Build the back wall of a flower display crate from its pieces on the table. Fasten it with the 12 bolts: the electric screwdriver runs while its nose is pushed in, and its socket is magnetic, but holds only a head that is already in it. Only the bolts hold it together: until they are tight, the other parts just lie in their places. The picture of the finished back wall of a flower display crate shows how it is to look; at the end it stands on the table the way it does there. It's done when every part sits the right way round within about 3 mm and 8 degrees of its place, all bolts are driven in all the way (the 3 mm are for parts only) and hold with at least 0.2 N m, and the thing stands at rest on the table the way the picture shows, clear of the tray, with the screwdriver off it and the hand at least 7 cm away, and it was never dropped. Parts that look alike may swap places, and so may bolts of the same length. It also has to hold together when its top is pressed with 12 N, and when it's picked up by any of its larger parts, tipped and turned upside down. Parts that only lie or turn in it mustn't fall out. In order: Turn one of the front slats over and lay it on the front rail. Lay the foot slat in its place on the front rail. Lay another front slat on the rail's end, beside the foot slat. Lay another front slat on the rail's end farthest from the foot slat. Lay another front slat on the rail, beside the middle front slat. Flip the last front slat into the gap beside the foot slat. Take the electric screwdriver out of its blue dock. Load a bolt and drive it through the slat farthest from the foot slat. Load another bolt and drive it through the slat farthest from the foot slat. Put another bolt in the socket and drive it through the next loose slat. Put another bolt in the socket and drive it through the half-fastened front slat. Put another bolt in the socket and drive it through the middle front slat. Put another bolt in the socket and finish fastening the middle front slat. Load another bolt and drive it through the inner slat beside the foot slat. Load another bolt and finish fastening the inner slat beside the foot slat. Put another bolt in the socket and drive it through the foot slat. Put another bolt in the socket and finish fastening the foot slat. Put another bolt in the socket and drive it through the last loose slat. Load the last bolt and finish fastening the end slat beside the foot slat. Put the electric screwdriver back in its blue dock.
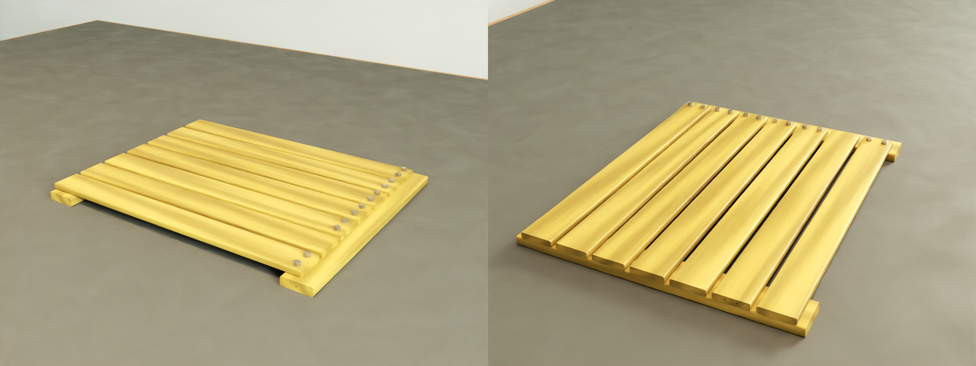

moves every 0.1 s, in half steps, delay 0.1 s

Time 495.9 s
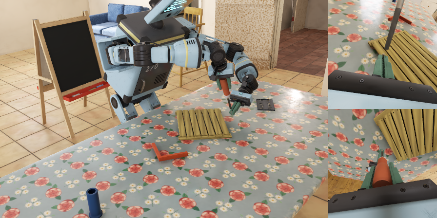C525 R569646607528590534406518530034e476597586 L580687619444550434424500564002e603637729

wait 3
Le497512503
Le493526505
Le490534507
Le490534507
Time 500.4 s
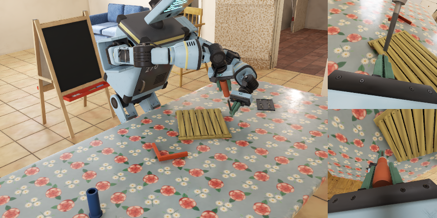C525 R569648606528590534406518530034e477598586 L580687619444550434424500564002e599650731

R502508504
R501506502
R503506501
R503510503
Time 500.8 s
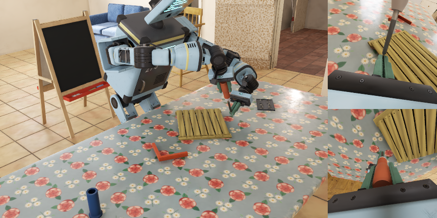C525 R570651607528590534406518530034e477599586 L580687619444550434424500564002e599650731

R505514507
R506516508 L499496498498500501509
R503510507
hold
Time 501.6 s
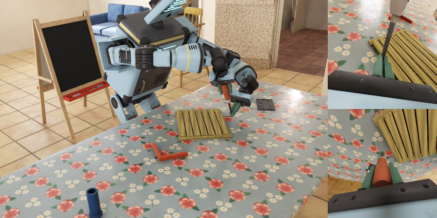C525 R570653608528590534406518530034e478600587 L580688620445551434423500564003e599650731

R497496499
R497494499
hold
hold
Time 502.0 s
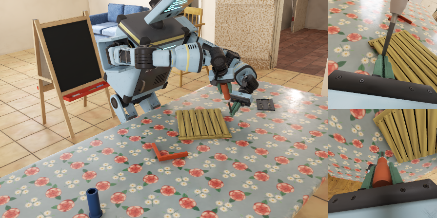C525 R570652607528590534406518530034e478600586 L580687619444550434424500564003e599650731

hold
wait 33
L499498498500500500515
L499498498500500500510
hold
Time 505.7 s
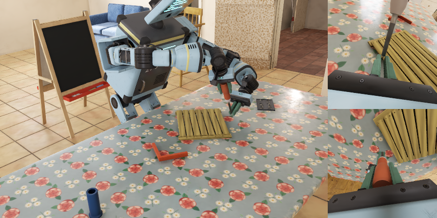C525 R570652608528590534406518530034e478600586 L580686619444550434424500565013e599650730

hold
L502502504
R499494498 L506496508
R497490497 L514492516499502498500
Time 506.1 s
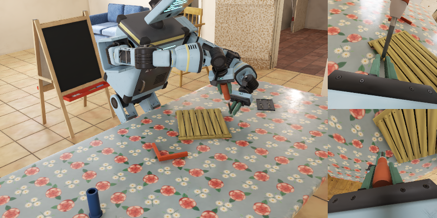C525 R570652608528590534406518530034e478600586 L580687619444550434424500564013e599650731

R491488495 L526490530500504491500
R482488495498500501500 L542492545503508481500
R465492489493500505500 L557500560506516469500
R443498486491500508500 L566510569510522458497
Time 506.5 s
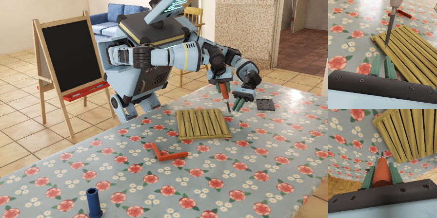C525 R567650606528590533406518530034e476599585 L587685627447556437427507568013e601647735

R419504479488500512500 L574516574511528451509
R402506475485500515500 L580520578514532448497
R395508474481500517500e431468482 L581520580516536447497
R391510476481500517500 L581520580519538448500
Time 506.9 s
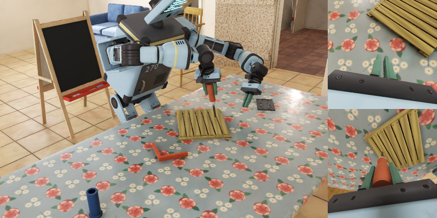C525 R546652601517596521405511528034e461592580 L606689646462581456454525585003e605637743

R391510476481500517500 L582520582520540452500
R395510474483498516500 L581516580524542455500
R404514477485498515500 L584516581527544457500
R419518481486500513500 L582516577527544462500
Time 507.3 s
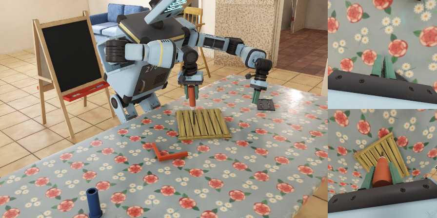C525 R526654597507599509404505526034e449589578 L622692661481595476487521597007e606633745

R444520487489500509500e468496497 L573518571526538469500
R466522493493500505500 L560522557524532474500
R484518498 L540526537516522482500
R493514499501500502500 L522530521509512490500
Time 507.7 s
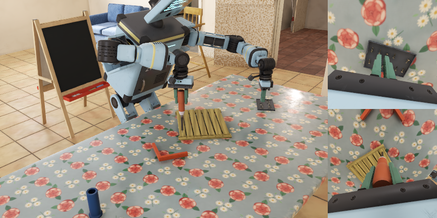C525 R515659594502600503404501526034e441589577 L637697675499600497516503599007e607629746

R500504500 L510522509505506496500
L502516504
L500508500
hold
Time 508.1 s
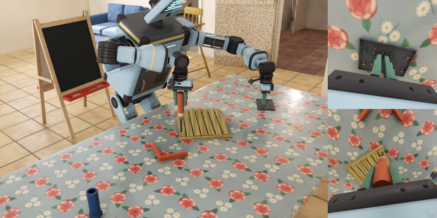C525 R515661594501600503404500526034e441590577 L639701677501600500520500598007e606631745

hold
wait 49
R499498498
R498498495 L498502501
R497500493
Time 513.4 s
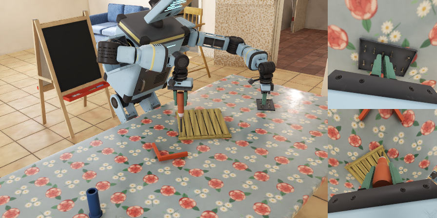C525 R515661594501600503404501526034e440590577 L639701677501600500520500598007e606631745

R497500493 L498504501
R498500496 L500506500
R499502498 L500508500
L500508500
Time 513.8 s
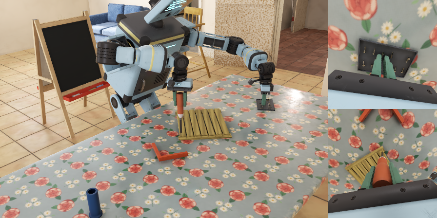C525 R514661593501600503404500526034e440591577 L638702677501600500520500598007e606631745

R500502500 L500506500
R500504500 L500504500
R500506500
R500510500 L500502500500500500497
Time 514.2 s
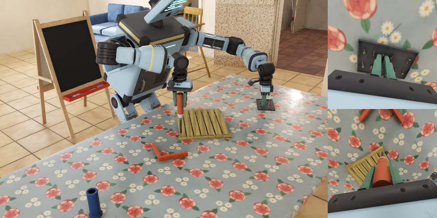C525 R514662593501600503404500526034e440591577 L638703677501600500520500598007e606632745

R500512500
R500512500 L500500500500500500503
hold
hold
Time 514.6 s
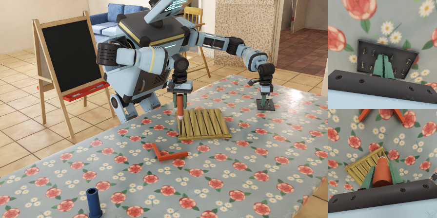C525 R514663593502600503404501526034e440592576 L638703677501600500520500598004e606632745

hold
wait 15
L499500498500500500497
R500502500
R500506500 L500500500
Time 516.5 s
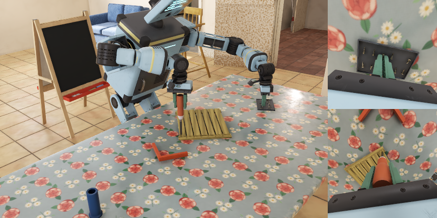C525 R514663593502600503404501526034e440592576 L638703677501600500520500598002e606632745

R500510500
R500512500
R500512500
L500500500500500500509
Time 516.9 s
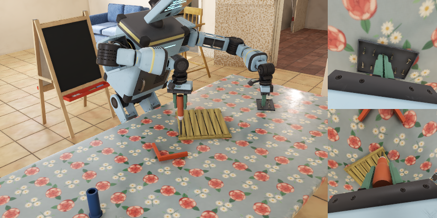C525 R514664593501600503404501526034e440592576 L638703677501600500520500598002e606632745

L500496500
L500490500
L497480497
L492472492499498503500
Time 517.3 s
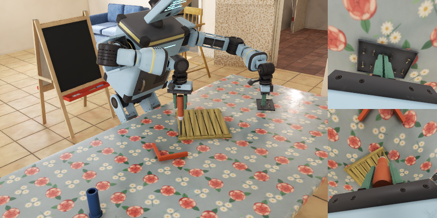C525 R514664593501600503404501526034e440592576 L638702677501600500520500598002e606631745

L477472482499494507509
R497510499 L457476473497492512500
L434486459495490518500
L419494450494486522500
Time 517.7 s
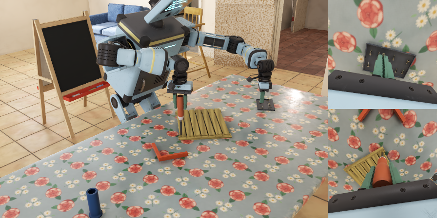C525 R514665593502600503404501526034e440592576 L631696673495600498516503599002e606630744

L411498443493484525500e500510476
Re505498502 L409498442493484525500
L407498443494484527500
R500510500 L407496443494484527500
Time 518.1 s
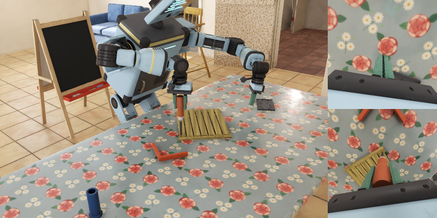C525 R514664593502600503404501526034e440592576 L612696661478597492503509600002e606633738

L408500444496486526500
L407498443496486526500
L408498444499484527500
L408498444499486527500
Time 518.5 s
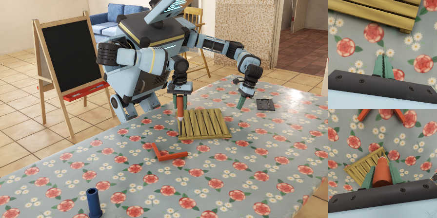C525 R514665593501600503404501526034e440592576 L591695648461591485489511599002e603638731

L410496444499486527500
L410496444499486529500
L409498442499486529500
L410500444499488529500e475526458
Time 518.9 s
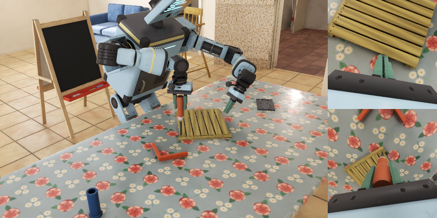C525 R514665593502600503404501526034e440592576 L571694636444581480477507597002e599644722

R500510500 L416500448501488526500
L424502452501490522500
L443506464501492517500
R499510498 L463512475501494513500
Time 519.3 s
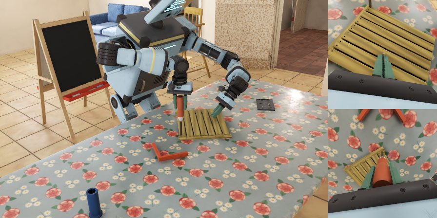C525 R514665593501600503404501526034e441592576 L555694626433571476469502595002e595648715

L481518487
L491520495
L500518500
L500512500
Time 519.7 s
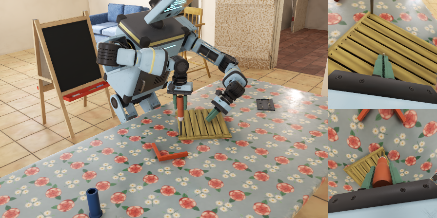C525 R514665593501600503404501526034e440592576 L549698623430567475466500594002e591652713

L500506500
L500506500500500500500
hold
R500510500
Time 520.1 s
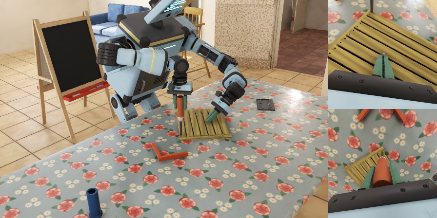C525 R514665593502600503404501526034e440592576 L550699623430567475466500594002e591652713

hold
hold
hold
R500510500
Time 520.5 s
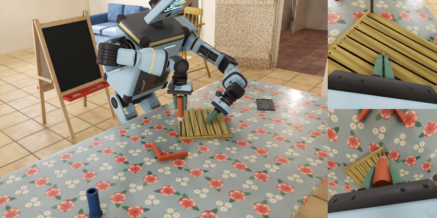C525 R514665593501600503404501526034e441592576 L550699623430566475466500594002e591652713

hold
hold
hold
hold
